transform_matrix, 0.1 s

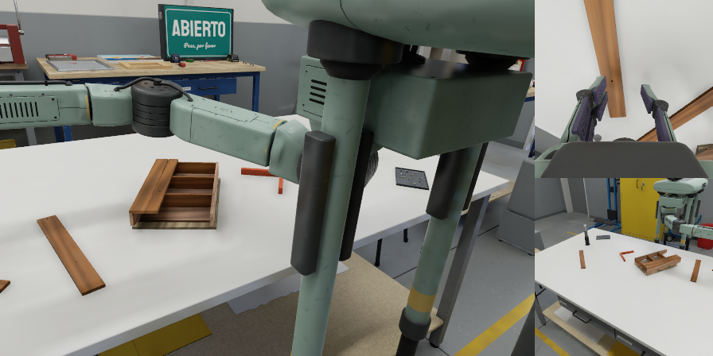R 565 559 58, -1 1 -100, 73 -68 -2, 54. Base. Camera -175 423 460, 75 -53 -40, -55 -83 5
matrix: 0.683 0.731 -0.013 0.565 0.731 -0.683 0.011 0.559 0.000 -0.017 -1.000 0.058; gripper: 0.054
base: 0.000 0.000 0.000

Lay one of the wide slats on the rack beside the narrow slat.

matrix: 0.609 0.793 -0.003 0.559 0.793 -0.609 0.000 0.587 -0.002 -0.003 -1.000 0.041
